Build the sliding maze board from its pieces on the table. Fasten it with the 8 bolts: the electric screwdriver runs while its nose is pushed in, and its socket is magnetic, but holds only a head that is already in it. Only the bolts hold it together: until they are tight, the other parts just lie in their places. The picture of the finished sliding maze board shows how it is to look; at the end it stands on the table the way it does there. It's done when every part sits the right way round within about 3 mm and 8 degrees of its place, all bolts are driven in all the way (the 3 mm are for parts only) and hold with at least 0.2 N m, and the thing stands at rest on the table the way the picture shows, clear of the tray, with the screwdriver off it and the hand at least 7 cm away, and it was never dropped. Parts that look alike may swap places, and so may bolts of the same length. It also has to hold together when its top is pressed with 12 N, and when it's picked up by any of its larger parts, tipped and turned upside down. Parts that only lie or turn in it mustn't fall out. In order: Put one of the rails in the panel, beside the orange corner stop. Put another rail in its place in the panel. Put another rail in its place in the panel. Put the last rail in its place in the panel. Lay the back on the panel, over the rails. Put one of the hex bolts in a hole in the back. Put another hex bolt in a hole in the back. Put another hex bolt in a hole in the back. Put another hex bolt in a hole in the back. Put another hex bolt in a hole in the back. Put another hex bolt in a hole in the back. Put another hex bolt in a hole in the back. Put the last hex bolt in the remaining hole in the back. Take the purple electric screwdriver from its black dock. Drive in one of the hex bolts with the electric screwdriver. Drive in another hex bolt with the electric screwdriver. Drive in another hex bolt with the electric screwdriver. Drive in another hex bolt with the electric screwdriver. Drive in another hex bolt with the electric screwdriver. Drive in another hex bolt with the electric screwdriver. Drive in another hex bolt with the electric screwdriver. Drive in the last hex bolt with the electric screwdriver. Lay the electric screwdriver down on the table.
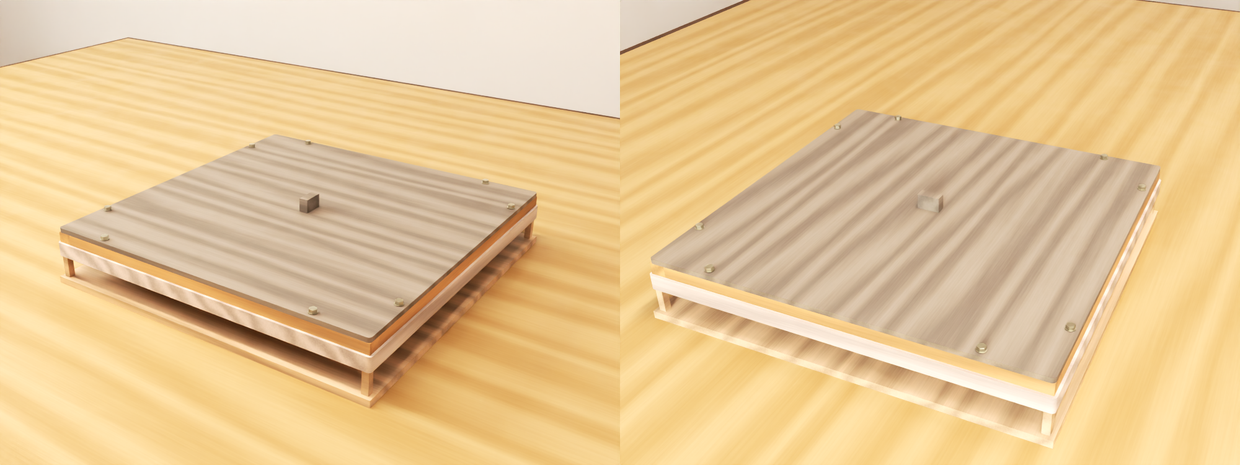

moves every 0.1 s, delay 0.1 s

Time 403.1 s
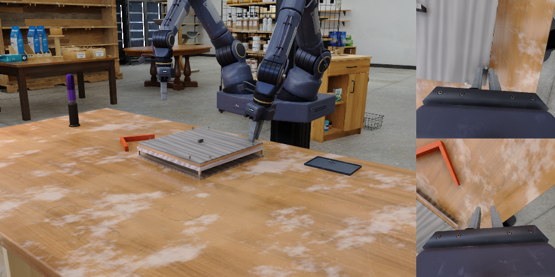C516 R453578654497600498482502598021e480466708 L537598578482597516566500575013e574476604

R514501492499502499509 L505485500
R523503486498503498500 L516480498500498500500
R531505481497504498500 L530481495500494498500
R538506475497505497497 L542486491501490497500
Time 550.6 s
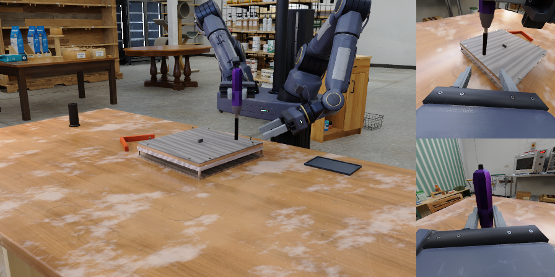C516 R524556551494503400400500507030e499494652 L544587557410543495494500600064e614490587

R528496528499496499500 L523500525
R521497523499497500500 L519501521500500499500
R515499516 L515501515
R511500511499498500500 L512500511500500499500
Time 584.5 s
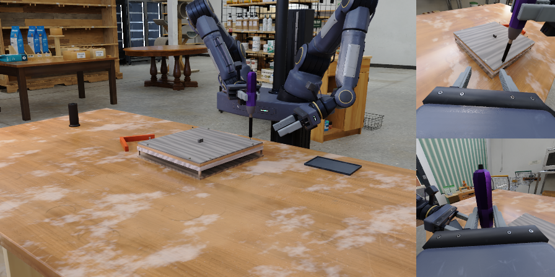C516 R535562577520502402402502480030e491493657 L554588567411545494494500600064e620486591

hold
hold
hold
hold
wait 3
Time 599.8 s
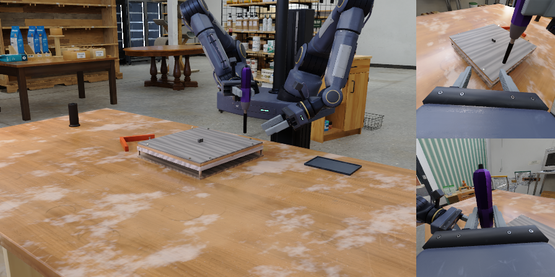C516 R526558577520503402402501480031e481490665 L540587569411545495494500600064e613488588

R446496500 L450500508
R447496501 L451499509
R447496501 L450499510500501500500
R446497500 L449499511
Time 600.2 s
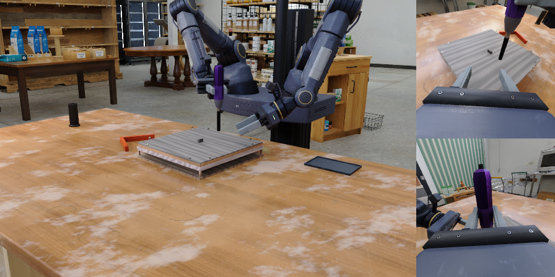C516 R503556577521502402402501479031e471490675 L518588572411545496495499600064e602491585

R446498500500501500500 L449498510
R446497500 L450499509
R446496501 L452500508
R447496502 L454500507499501500500
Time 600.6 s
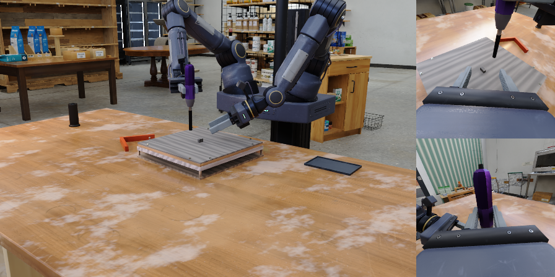C516 R479556576520503402402501480031e464492682 L495588576411545497496499600064e588496583

R450497502 L456499508
R458498500 L462498508500500500500
R464499500 L467498507
R471502500 L473499505500500500500
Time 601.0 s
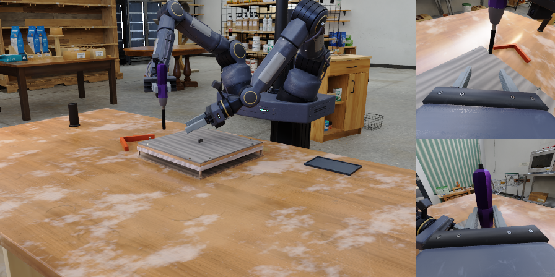C516 R458555576520503402402501480031e460496685 L476588579411545498497499600064e575499585

R482504500 L481499503
R489505501 L487499502
R495503502 L495499501
R499500501500500501500
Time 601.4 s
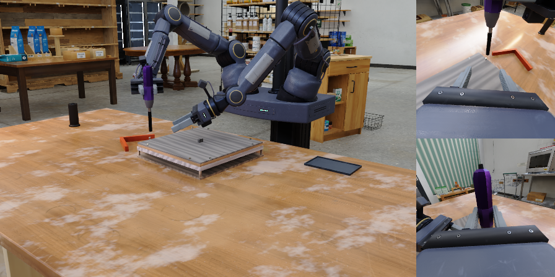C516 R450558576520503402402501480031e458499684 L468588580411546498497499600064e571501586

L501499501
hold
hold
hold
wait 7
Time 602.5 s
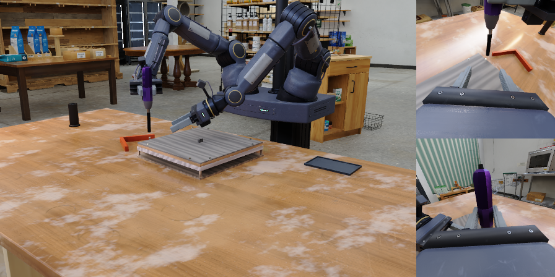C516 R450558576520503402402501480031e458499684 L468588580411545498497499600064e571501586

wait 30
R502502500
R502507499
R502508498
R503506499
R503504500
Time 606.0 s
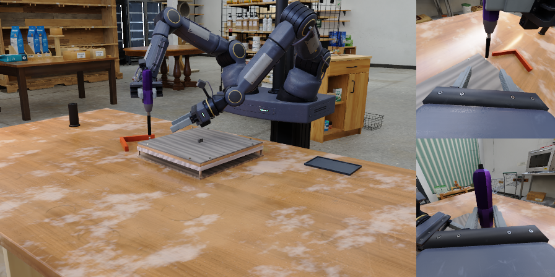C516 R450561575520503402402501480031e458502683 L468588580411545498497499600064e571501586

R502501500
R501500500
hold
hold
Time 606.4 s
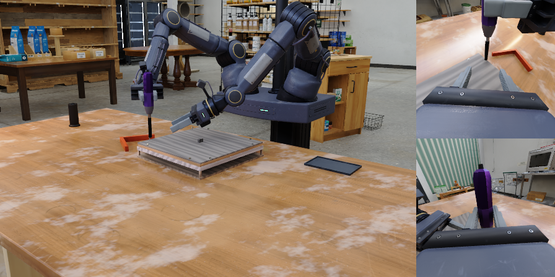C516 R451562575520503402402501480031e457502682 L468588580411545498497499600064e571501586

hold
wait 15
R500498501
R499497501
R500498501
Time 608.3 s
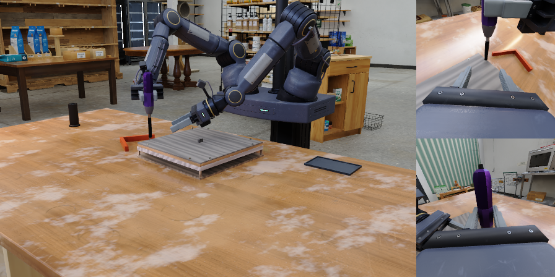C516 R451562575520503402402501480031e457502683 L468588580411545498497499600064e571501586

R501499501
hold
hold
R501499500
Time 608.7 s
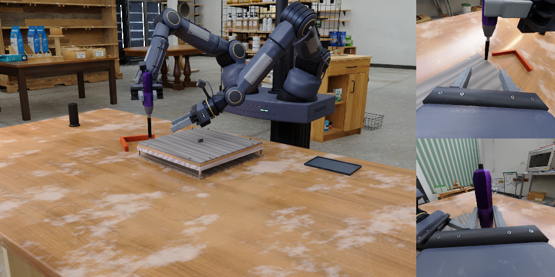C516 R450562575520503402402501480031e457502683 L468588580411545498497499600064e571501586

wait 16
R501500501
R501501501
R501502501
R501503501
hold
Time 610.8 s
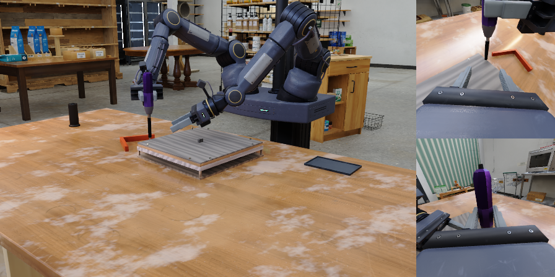C516 R450562575520502402402500480031e457503682 L468588580411545498497499600064e571501586

R501503500
R500503500
R500502501
R500502501
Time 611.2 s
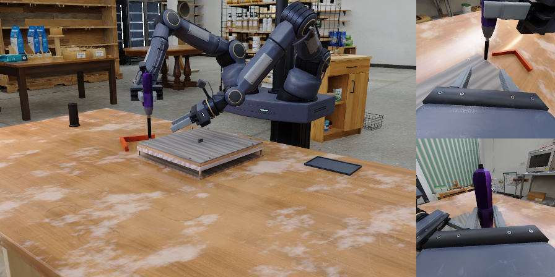C516 R450562575520502402402500480031e457503682 L468588580411545498497499600064e571501586

hold
R501502500
R502501500
hold
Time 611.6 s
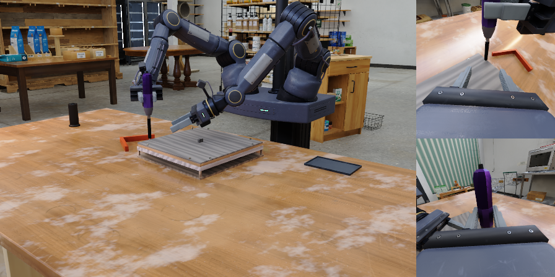C516 R450563575520503402402501480031e457503682 L468588580411545498497499600064e571501586

R502501501
hold
R501502502
hold
R501502500
